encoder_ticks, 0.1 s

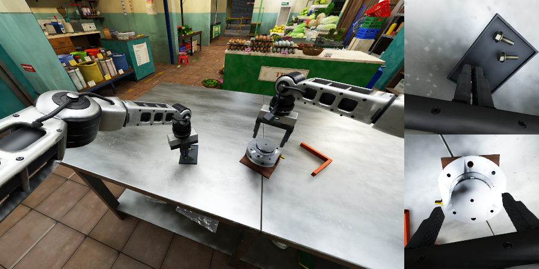R joints 86 40 -89 75 -92 88 -113, 536 -250 130, -1 0 -100, 52 85 0, 88. L joints 88 7 -120 53 -73 65 -114, 553 77 20, 0 0 -100, 39 -92 0, 5. Torso joints 373. Base. Head 0 40. Camera 125 0 496, 77 0 -64, 0 -100 0
3029,2503,1032,2900,999,3048,757,88,3048,2127,680,2655,1220,2784,750,5,373,0,0,2048,2049,2503

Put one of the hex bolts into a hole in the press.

3029,2503,1033,2900,998,3049,758,88,3055,2130,681,2663,1220,2787,754,0,373,0,0,2048,2050,2503
